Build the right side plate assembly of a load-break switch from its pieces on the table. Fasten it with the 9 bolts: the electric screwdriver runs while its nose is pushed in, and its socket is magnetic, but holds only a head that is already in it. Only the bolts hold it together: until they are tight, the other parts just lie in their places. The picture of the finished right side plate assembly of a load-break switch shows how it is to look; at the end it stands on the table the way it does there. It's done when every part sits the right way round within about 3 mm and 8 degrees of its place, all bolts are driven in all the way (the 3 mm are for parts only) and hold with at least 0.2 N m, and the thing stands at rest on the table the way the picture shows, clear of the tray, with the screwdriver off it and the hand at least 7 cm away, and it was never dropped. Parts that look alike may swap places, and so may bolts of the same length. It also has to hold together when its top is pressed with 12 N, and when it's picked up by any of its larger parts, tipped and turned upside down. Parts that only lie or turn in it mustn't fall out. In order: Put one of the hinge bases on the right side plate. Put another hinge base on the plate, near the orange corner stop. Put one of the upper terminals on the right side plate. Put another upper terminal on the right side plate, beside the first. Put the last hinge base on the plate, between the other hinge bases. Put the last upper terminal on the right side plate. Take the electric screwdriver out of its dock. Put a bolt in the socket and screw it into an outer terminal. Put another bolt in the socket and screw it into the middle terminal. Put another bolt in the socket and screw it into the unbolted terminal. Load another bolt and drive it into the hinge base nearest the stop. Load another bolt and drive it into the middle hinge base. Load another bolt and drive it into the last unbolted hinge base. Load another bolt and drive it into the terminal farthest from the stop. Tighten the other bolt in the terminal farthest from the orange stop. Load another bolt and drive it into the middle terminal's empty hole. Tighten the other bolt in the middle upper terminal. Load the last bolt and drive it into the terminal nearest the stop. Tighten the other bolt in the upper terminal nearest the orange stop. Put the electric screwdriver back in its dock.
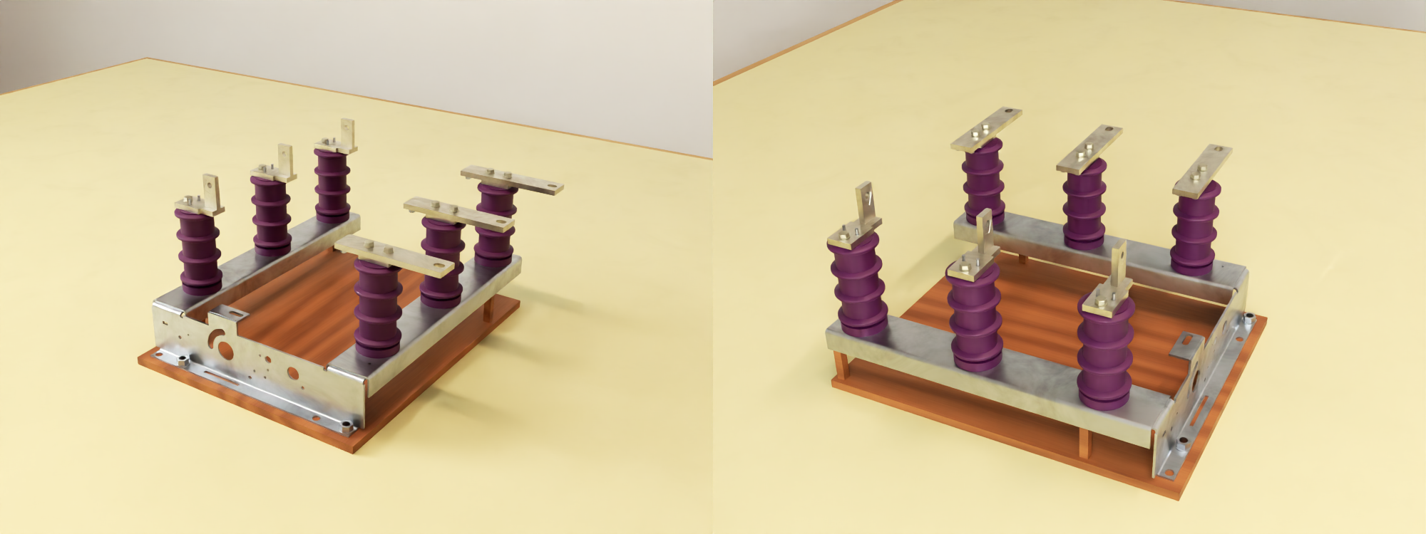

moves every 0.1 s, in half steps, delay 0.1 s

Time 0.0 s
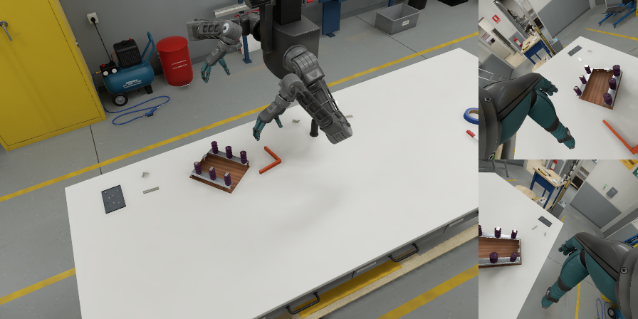C546 R450737622500600500409500459096t515488623i521606624m504606625r487607622e422718703 L506750535500600500591500541096t515512623i521394624m504394625r487393622e584772551

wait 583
Ri499500500m500490500r500497501
Ri497500500m500466493r500476499
Ri495500500m501445471r501442481
Ri495500500m502451457r502440455
Rm501474462r503463450
hold
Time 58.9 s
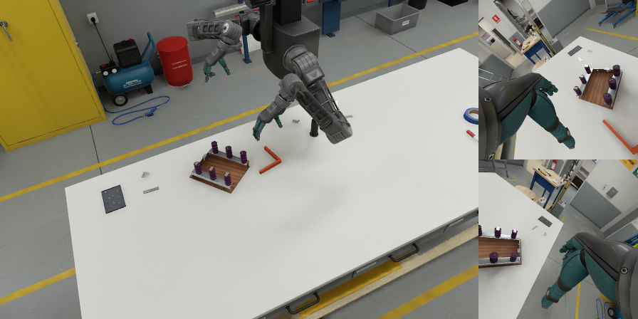C546 R450737622500600500409500459075t515488623i517605624m505551598r488550602e422718703 L506750535500600500591500541096t515512623i521394624m504394625r487393622e584772551

Rm501498493r501499486
Rm501500495r500500494
hold
Rm500500497
hold
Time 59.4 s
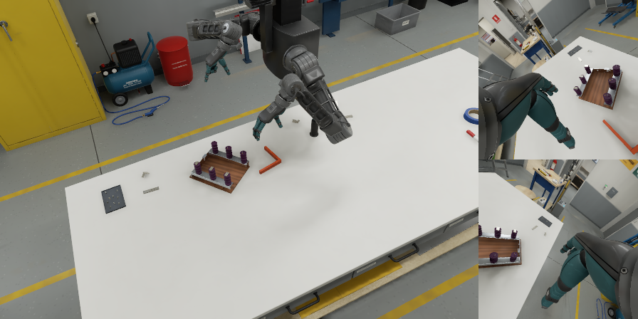C546 R450737622500600500409500459072t515488623i515605624m506544575r490540567e422718703 L506750535500600500591500541096t515512623i521394624m504394625r487393622e584772551

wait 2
Lm500503500
Li498500500m500520498r500513502
Li496500500m500547483r501546492
Li495500500m502555459r502561468
Lm502539454r502549450
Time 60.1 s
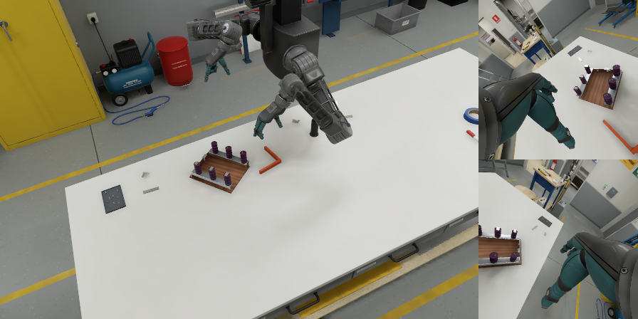C546 R450737622500600500409500459072t515488623i515605624m506543574r490540566e422718703 L506750535500600500591500541085t515512623i518395624m504430616r488426620e584772551

Li498500500m502515468r502521458
hold
Lm500500496r500501493
Lr500500495
Lr500499496
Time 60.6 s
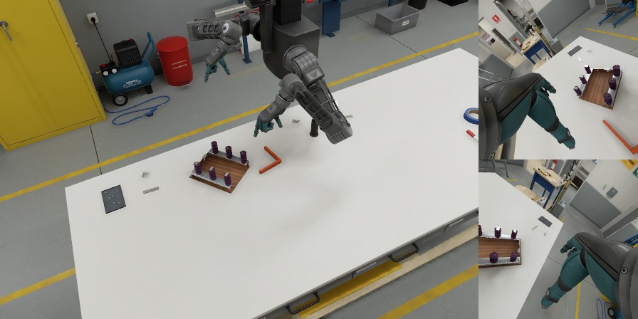C546 R450737622500600500409500459072t515488623i515605624m506543574r490540566e422718703 L506750535500600500591500541072t515512623i515395624m506456575r490461570e584772551

hold
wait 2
R500498500 L500498500
R500488500 L500488500e500488500
R500474500e500474500 L500474500e500474500
R500460500e500460500 L500460500e500460502
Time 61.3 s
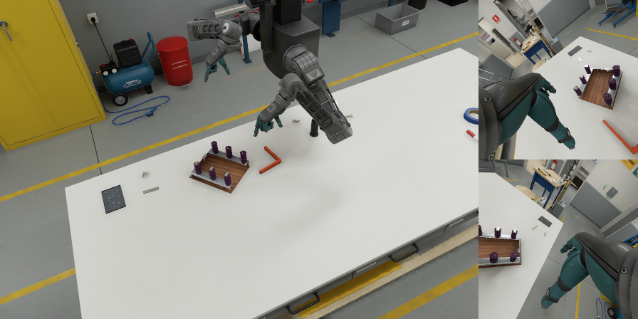C546 R450736622500600500409500459072t515488623i515605624m506543574r490540566e422717703 L506749535500600500591500541072t515512623i515394624m506456574r490460566e584771551

R500450500e500448500 L500450500e500450502
R500442500e500440500 L500442500e501442504
R500440500e500440500 L500440500e499438506
R500442500e500442500 L500442500e500440510
R500450500e498448500 L500448500e499446515
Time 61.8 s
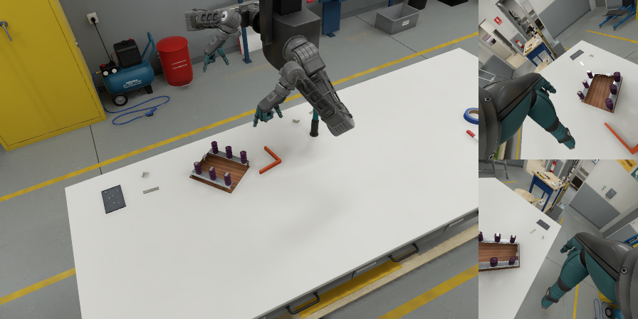C546 R450722622500600500409500459072t515488623i515605624m506543574r490540566e422703703 L507735535500600500591500541072t515512623i515394624m506456574r490460566e584757549

R500460500e498460499 L498460500e498456517
R500474500 L498474500e498470519
hold
hold
hold
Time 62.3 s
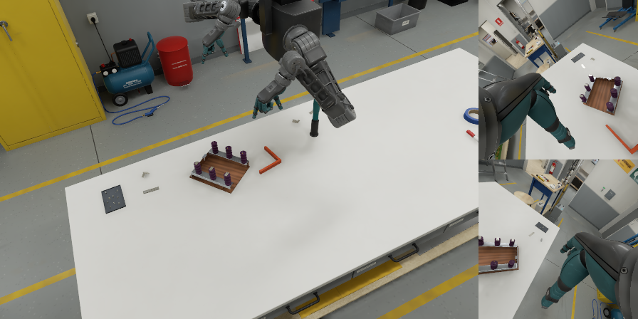C546 R450713622500600500409500459072t515488623i515605624m506543574r490540566e422693703 L506726535500600500591500541072t515512623i515394624m506456574r490460566e585747551

hold
hold
hold
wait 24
R500504500502498500500t500510502i500484502
R502512500503496497500t500512502i500483502e499496504
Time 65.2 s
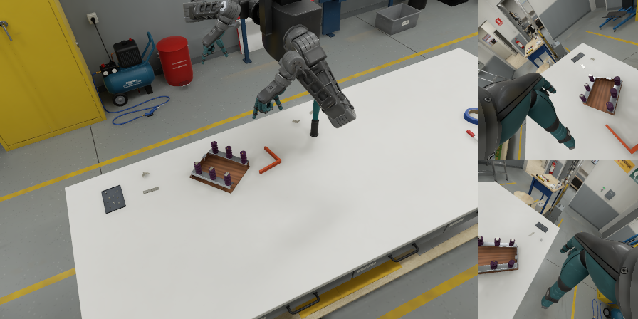C546 R450713622500600500409500459072t515488623i515605624m506543574r490540566e422693703 L506726535500600500591500541072t515512623i515394624m506456574r490460566e585748550

R505524497507490496500t500513501i500485501
R507540494511484493500t500510500i500489500
R508554492514478490500t500509500i500490500
R512564491516474488500t500510500i500496500e499528502
R517570492518470487500t500510500i500496500
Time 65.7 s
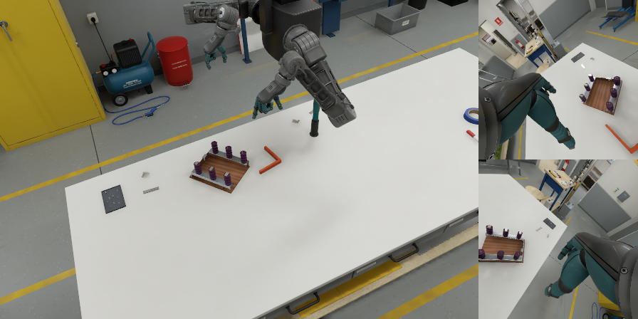C546 R452722621505600508414509449043t515505625i515582626m506543574r490540566e422696703 L506726535500600500591500541072t515512623i515394624m506456574r490460566e585747551

R519574495518468487500t500499500
R521574495516468488500t500507499i501486498m500500498r500501498
R526572496513468486500t501519497i502476495m500500497r500500497
R528572497513468486500t502526495i503475493m500500497r500500497
R530572497513468486500t500497500i499511501m500500502r500500502
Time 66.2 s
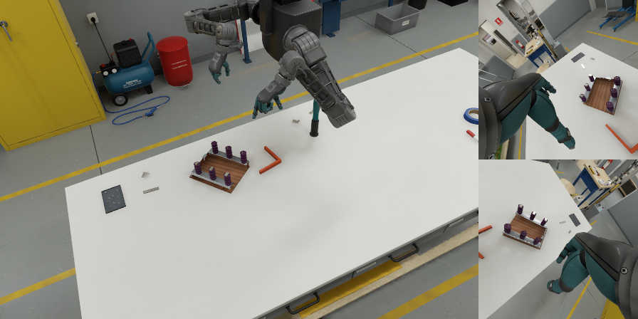C546 R458741620511596526435527429022t515518624i516567624m506543572r490540564e422706702 L506726535500600500591500541072t515512623i515394624m506456574r490460566e585747550

R533570498511468485500i498520504m500500502
R535570502509468485500m500500502
R538570503509466485500m500500501e508534498
R540568505507466486500
R543568506504466484500
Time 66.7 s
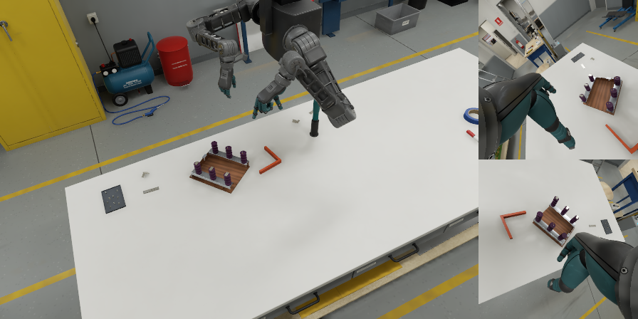C546 R467761620513591540464542417029t515516624i515577625m506543574r490540566e424716701 L506726535500600500591500541072t515512623i515394624m506456574r490460566e585747551

R547568507504466484500
R549564508502466485500
R551562508501466485500
R554562511500466484500
R559560512500466484500
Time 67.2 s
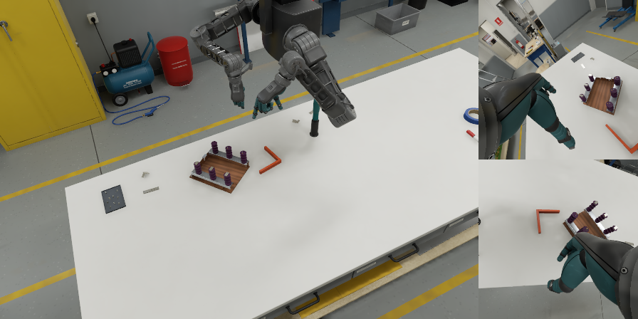C546 R480779623511587547499548412030t515515624i515577625m506543574r490540566e428727700 L506726535500600500591500541072t515512623i515394624m506456574r490460566e585747551

R561558512498466484500
R563556511496468484500e517534492
R565554513494468483500
R567550514494468483500
R572548515491468482500
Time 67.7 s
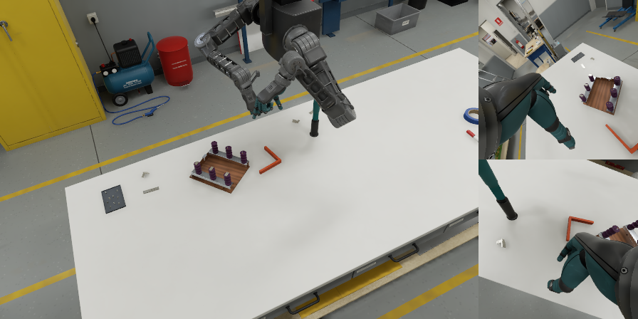C546 R497795626509587548534543416030t515515624i515577625m506543574r490540566e433737698 L506726535500600500591500541072t515512623i515394624m506456574r490460566e584748550

R574546517491468482500
R577544518489468482500
R579540518487470482500
R581536519487470482500
R583532521485470481500
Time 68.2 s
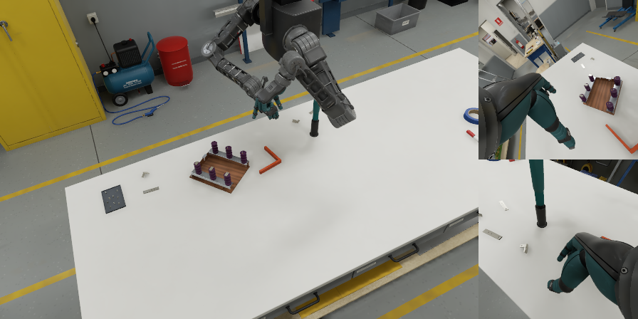C546 R517807630509590543564528428030t515515624i515577625m506543574r490540566e441748696 L506726535500600500591500541072t515512623i515394624m506456574r490460566e584747550

R585530520485472481500e531530492
R585526520483474482500
R579524518484476483500
R564522517486480487500
R544520512492488492500
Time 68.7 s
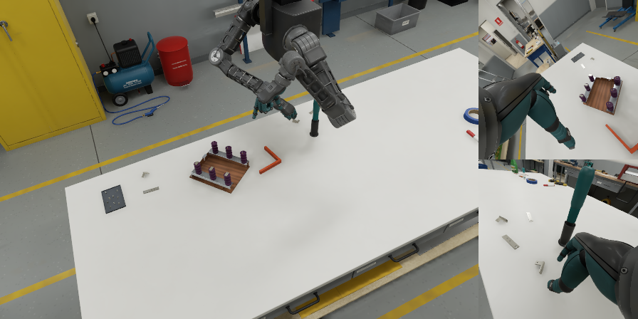C546 R540815635514593533584507445030t515515624i515577625m506543574r490540566e450757694 L506726535500600500591500541072t515512623i515394624m506456574r490460566e584747550

R524516506495494495500
R511510503497496497500
R504506501
hold
hold
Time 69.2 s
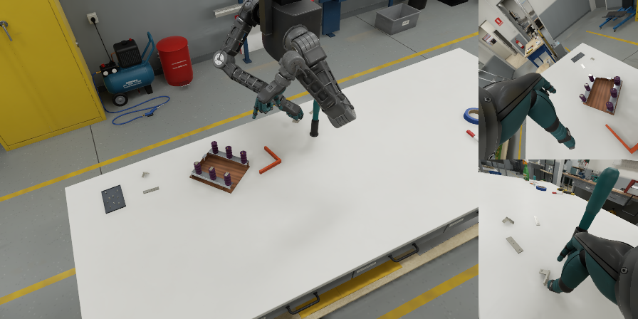C546 R547819637516594530587500451030t515515624i515577625m506543574r490540566e454760694 L506726535500600500591500541072t515512623i515394624m506456574r490460566e584747550

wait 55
R499504504
R500510508
R503518512
R503524514
R503528512
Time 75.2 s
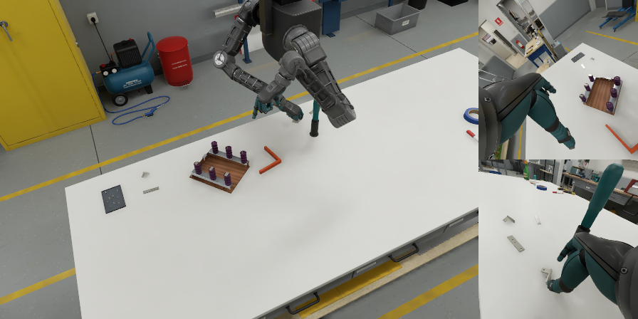C546 R548821638516594530587500451030t515515624i515577625m506543574r490540566e454761695 L506726535500600500591500541072t515512623i515394624m506456574r490460566e584748550

R500530510
R499528506
R501522504
R502512501
R500506500
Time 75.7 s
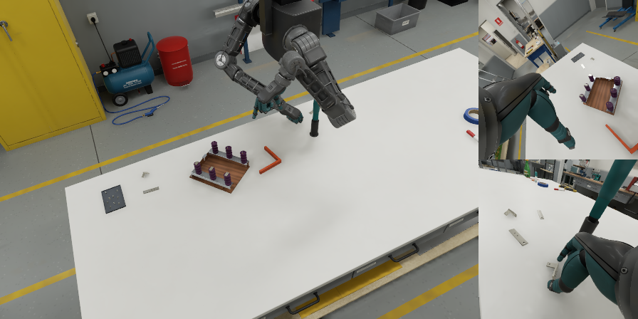C546 R548828641516594530587500451030t515515624i515577625m506543574r490540566e456763698 L506726535500600500591500541072t515512623i515394624m506456574r490460566e584748550

hold
R500502500
hold
hold
hold
